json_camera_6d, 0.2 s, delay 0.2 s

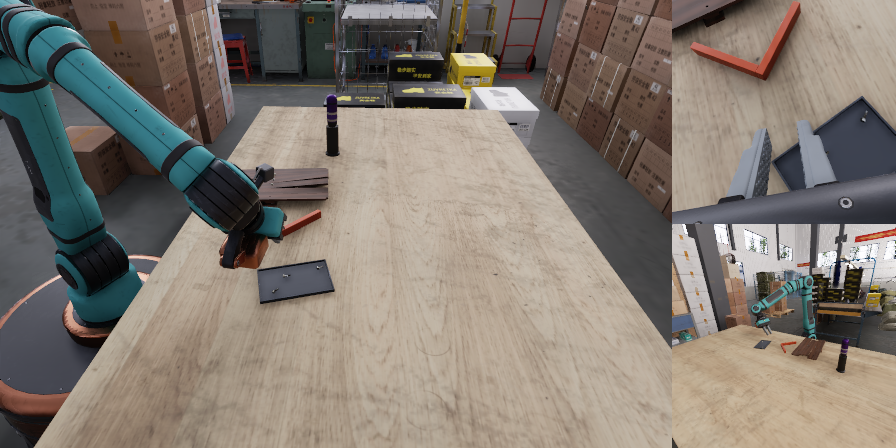R -136 24 801, 14 30 94, 98 10 -18, 25. Base. Camera 572, -1 -82 -58
{"arm": {"position": [-0.136, 0.024, 0.801], "rotation": [0.151, -0.949, 0.278, 0.978, 0.104, -0.179], "gripper": 0.025}, "base": [0.000, 0.000, 0.000]}

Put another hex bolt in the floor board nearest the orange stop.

{"arm": {"position": [-0.130, 0.107, 0.766], "rotation": [0.313, -0.949, 0.026, 0.869, 0.275, -0.411], "gripper": 0.025}, "base": [0.000, 0.000, 0.000]}
